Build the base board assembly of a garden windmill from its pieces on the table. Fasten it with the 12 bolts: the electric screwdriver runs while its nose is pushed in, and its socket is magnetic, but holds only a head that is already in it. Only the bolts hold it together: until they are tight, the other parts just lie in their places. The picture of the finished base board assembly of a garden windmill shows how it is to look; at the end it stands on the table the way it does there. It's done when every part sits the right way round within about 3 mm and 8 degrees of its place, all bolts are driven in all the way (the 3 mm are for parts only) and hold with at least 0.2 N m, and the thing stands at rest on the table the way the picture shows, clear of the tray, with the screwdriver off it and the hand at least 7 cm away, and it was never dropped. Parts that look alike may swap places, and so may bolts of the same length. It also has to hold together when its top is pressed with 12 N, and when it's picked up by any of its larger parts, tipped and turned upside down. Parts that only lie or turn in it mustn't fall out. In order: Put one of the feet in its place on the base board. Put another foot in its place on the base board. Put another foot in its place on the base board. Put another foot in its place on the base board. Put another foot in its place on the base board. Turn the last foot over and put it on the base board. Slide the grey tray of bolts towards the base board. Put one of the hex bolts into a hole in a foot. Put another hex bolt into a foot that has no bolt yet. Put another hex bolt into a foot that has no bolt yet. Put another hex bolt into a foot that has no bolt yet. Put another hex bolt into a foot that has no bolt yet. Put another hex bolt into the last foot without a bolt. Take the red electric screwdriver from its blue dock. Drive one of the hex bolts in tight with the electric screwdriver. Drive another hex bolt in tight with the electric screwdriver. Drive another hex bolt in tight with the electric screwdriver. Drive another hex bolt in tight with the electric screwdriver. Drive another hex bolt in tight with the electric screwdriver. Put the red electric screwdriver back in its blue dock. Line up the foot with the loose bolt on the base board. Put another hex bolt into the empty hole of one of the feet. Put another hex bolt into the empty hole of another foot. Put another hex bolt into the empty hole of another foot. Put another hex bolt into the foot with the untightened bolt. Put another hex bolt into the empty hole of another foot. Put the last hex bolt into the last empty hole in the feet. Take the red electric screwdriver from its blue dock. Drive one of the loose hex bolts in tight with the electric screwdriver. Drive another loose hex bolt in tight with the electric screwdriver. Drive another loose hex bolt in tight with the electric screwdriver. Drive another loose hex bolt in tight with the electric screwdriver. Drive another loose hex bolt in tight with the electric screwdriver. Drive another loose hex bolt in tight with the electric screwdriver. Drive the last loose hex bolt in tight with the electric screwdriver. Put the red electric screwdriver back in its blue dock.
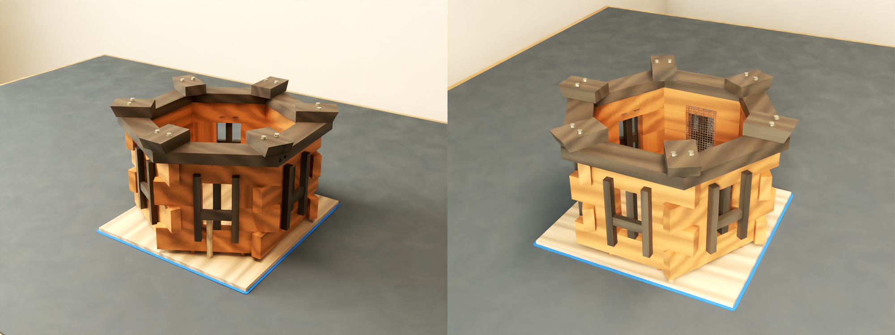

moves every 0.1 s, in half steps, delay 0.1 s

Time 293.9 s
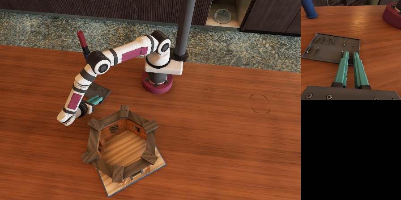C558 R434734395534559573591499458012

hold
hold
R500502500500500500488
hold
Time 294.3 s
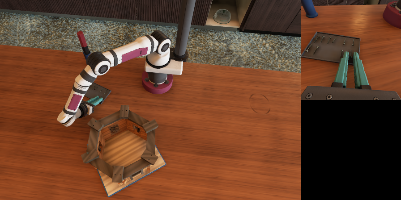C558 R434735395534558574591499458012

hold
hold
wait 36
R500498500499500501500
R500482500496498501500
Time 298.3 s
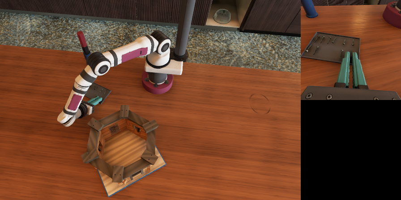C558 R434735395534558574591500458006

R502460493491496502500
R503436476484492506500
R507422459477490510500
R512416447471490510500
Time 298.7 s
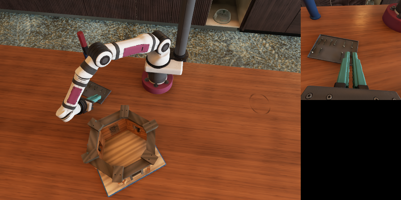C558 R434725392528566569593500463006

R519418440470490508500
R524420433470492508500
R528422429470492508500
R533426425468492509500
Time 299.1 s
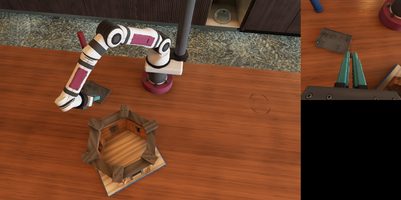C558 R438708379518582555595499470006

R536432423467492508500
R540438419467494508500
R543442413466494506500
R548450409466494506500
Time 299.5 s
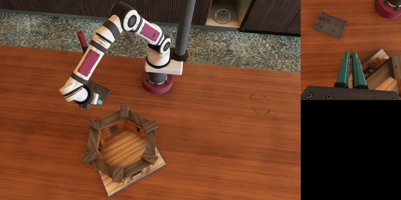C558 R446693362509593535597500475006

R551456407466494506500
R551462404466494506500
R551466401463494506500
R551474398463494506500
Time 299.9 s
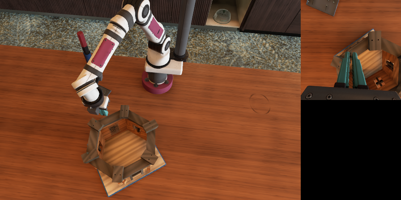C558 R457683340501600509598501480006

R549478395463494506500
R546482392463494506500
R542486391461494505500
R539492388463494503500
